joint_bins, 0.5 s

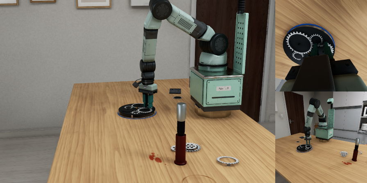R joints -17 53 -25 128 85 19 53, 351 -60 46, 0 0 -100, -69 72 0, 22. Camera 613 1656 594, -11 -96 -26, -99 12 -2

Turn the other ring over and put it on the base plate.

125 125 126 129 122 129 134 168
